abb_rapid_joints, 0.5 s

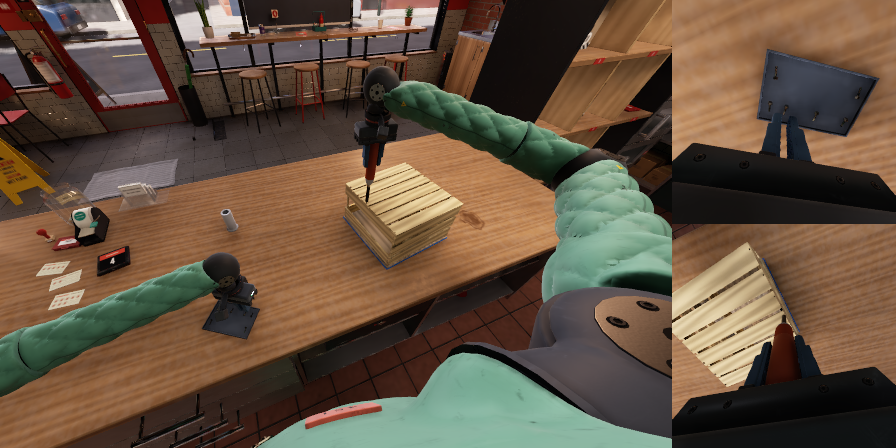R joints 66 62 -58 113 -96 104 -126, 703 -370 1117, 0 0 -100, 10 100 0, 30. L joints 52 44 -84 121 56 -86 44, 552 116 795, -1 0 -100, 54 84 0, 9. Torso joints 762. Base. Head -21 46. Camera 138 -32 1522, 64 -25 -72, -36 -93 0
T_ROB_R: MoveAbsJ [66.2,61.6,-58.1,113.3,-96.5,103.7,-126.5], vmax, fine, tool0;
T_ROB_R: g_MoveTo 30.4;
T_ROB_L: MoveAbsJ [51.9,44.2,-83.6,121.0,55.9,-86.3,43.6], vmax, fine, tool0;
T_ROB_L: g_MoveTo 9.4;
Set_torso [762.4];
Set_base [0.0,0.0,0.0];
Set_head [-21.2,45.9];

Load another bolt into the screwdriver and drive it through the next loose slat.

T_ROB_R: MoveAbsJ [66.2,61.6,-58.2,113.6,-96.7,103.7,-126.2], vmax, fine, tool0;
T_ROB_R: g_MoveTo 20.7;
T_ROB_L: g_MoveTo 9.7;
